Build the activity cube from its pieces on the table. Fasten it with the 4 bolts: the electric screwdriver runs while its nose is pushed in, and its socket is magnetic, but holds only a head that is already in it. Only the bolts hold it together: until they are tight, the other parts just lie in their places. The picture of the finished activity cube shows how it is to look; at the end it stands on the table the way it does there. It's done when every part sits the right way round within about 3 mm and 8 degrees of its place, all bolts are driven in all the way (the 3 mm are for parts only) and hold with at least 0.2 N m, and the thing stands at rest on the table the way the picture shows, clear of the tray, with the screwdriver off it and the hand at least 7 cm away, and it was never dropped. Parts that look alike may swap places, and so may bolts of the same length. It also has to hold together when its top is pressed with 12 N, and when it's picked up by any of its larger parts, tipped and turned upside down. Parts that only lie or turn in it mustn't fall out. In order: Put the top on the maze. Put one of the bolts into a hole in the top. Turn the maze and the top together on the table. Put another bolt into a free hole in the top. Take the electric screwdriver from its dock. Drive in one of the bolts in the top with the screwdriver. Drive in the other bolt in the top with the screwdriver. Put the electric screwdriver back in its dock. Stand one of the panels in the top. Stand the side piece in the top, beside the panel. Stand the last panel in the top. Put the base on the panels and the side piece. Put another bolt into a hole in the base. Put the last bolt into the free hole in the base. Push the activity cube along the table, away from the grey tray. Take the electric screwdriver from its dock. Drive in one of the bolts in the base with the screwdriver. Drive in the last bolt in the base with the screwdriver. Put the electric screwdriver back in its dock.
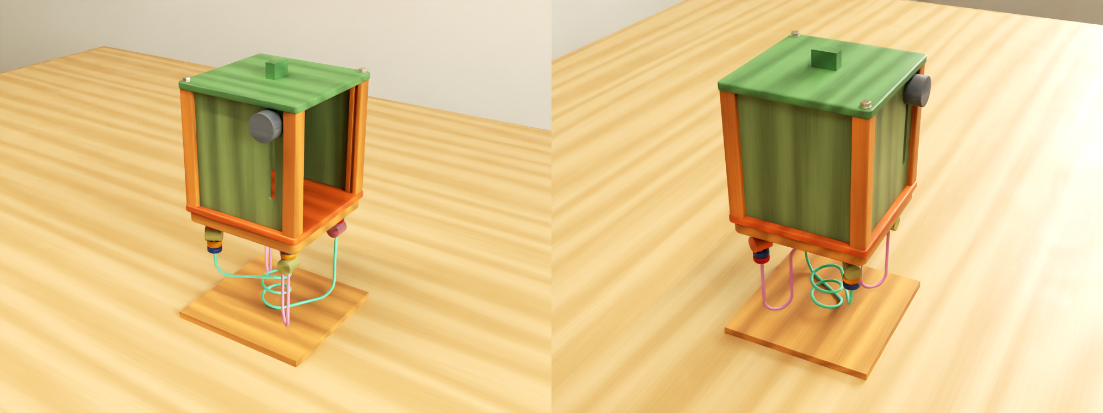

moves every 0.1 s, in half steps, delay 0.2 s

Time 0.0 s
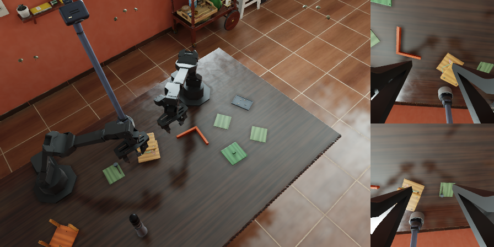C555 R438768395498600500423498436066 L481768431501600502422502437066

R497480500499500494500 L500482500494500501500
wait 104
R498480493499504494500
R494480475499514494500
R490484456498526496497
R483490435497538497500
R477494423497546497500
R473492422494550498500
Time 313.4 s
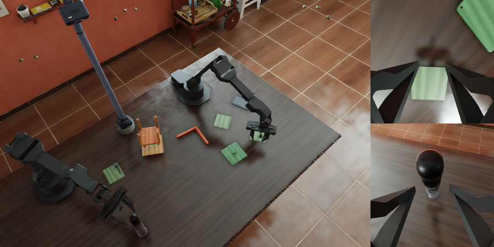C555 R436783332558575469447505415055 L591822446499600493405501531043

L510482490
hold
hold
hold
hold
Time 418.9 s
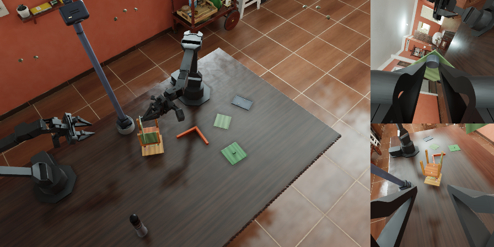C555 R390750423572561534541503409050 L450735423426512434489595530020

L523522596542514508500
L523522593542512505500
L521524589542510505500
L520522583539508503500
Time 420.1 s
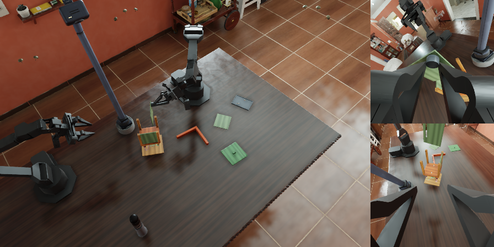C555 R390750423572561534541503409050 L456752452417538458490564577020

L511518493
L508514493
L504506495
L503500497
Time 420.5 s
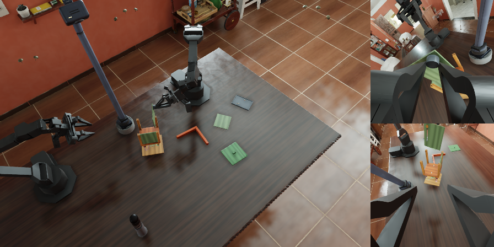C555 R390750423572561534541503409050 L458756452417539459491563577020

hold
hold
hold
hold
hold
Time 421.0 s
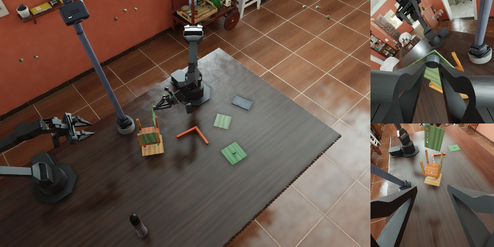C555 R390750423572561534541503409050 L458757452417538459491562578020

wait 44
L504492495
L506496492
L509502489497496500500
L509504489
L508504491
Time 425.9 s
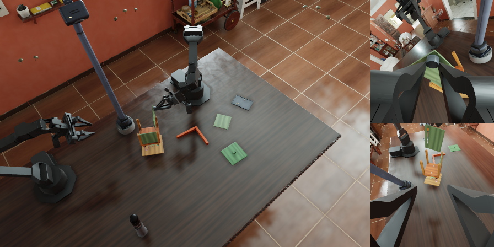C555 R390750423572561534541503409050 L458758451417539459491563577020

L506502492
L507500495
L507498495
L507498495
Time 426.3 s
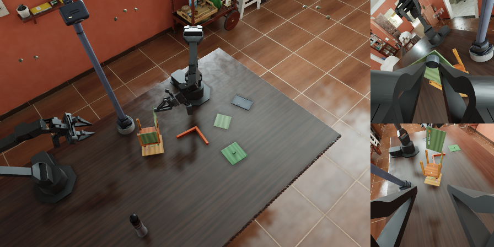C555 R390750423572561534541503409050 L459760450418539459491563577020

L508498496
L508498496
hold
L504496498496500502500
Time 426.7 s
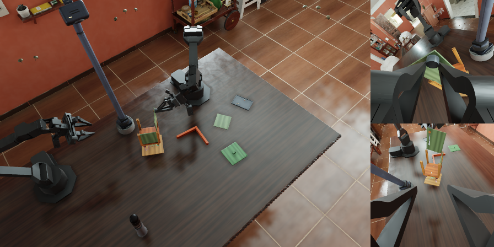C555 R390750423572561534541503409050 L459760450418539459491563577020

L499490502493498502500
L495486503490496502500
L493482502489494501500
L492480504487494500500
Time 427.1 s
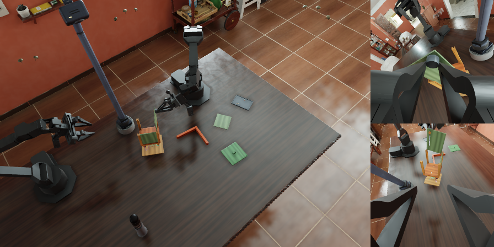C555 R390750423572561534541503409050 L460761450418538458490563577020

L495480503
L497482503492494501500
hold
L499482502493498502500
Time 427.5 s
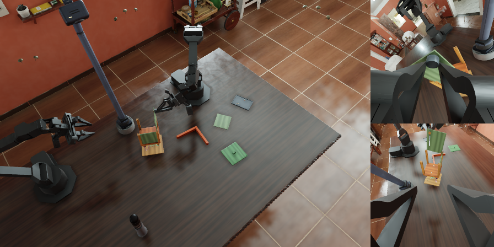C555 R390750423572561534541503409050 L459761450419538454488566575020

hold
hold
L500482503
hold
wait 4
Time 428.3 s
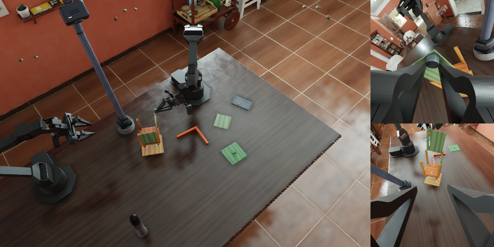C555 R390750423572561534541503409050 L459761450420537454488566574020

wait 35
L504480501493498502500
L507480501492498501500
L507482501490498502500
L506484502489498501500
L502484504489498501500
L499484504489500501500
L496484505489500501500
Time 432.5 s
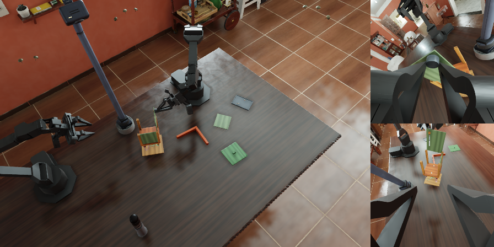C555 R390750423572561534541503409050 L459761451420536453488568573020

hold
L493484505
L493484505495498503500
L493484505495496503500
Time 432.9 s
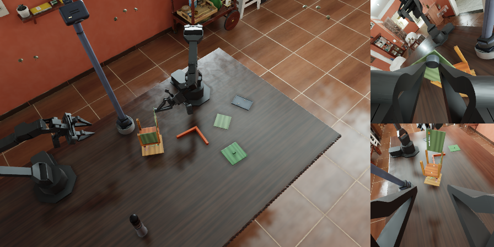C555 R390750423572561534541503409050 L459761451420535452488570571020

L493484505496494502500
L493484505496494502500
L496484505496494502500
L496484505496494502500
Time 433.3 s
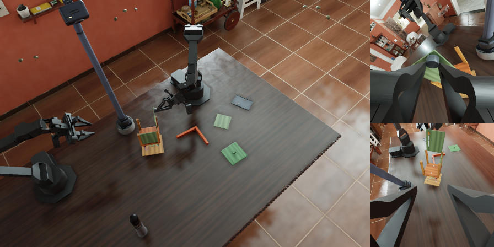C555 R390750423572561534541503409050 L458761451420534450487570570020

L499484502
L503482497496496502500
L506482492493498502500
L508482491493500502500
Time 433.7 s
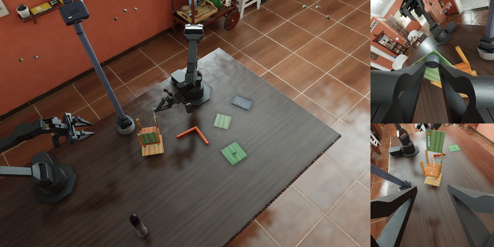C555 R390750423572561534541503409050 L458761451422535448485570570020

L509482492493502502500
L509484492494504501500
L509484492494504501500
L508484491494504501500
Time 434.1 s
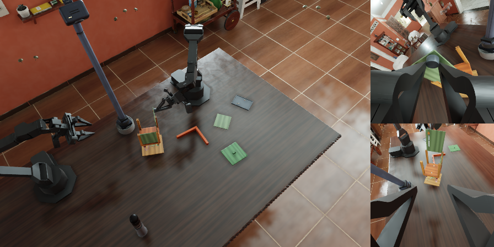C555 R390750423572561534541503409050 L458761451421534449485571569020

L506484492494504501500
hold
L504484495494502501500
L502486501
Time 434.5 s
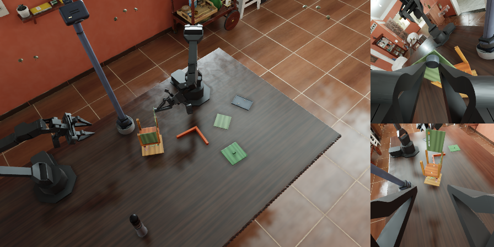C555 R390750423572561534541503409050 L459761451420534451487571570020

L499488504493500499500
L496488505493498499500
L495488506493496499500
L495488506
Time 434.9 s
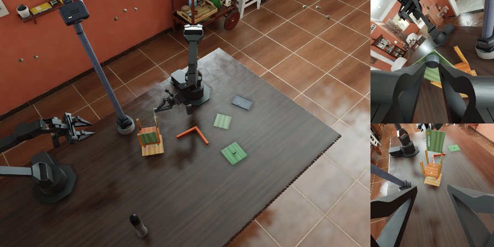C555 R390750423572561534541503409050 L459761451419534452488571569020

L496486505493496502500
hold
hold
L496486502494500501500
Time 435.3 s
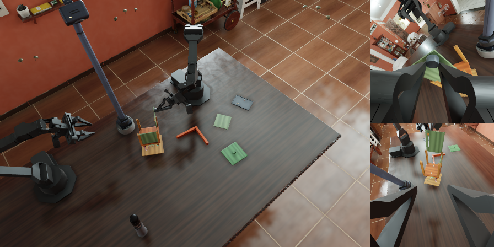C555 R390750423572561534541503409050 L459762452421534450487572568020

hold
hold
hold
hold
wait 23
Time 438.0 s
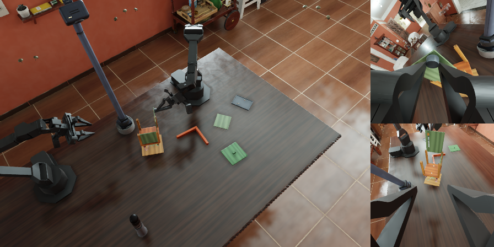C555 R390750423572561534541503409050 L458762452421534449487573568020

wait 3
L497488500
L497494500497500500500
L496496502
L495494503494500501500
L495492506493502499500
L495492506492502501500
L497492507492502501500
L497494507492500501500
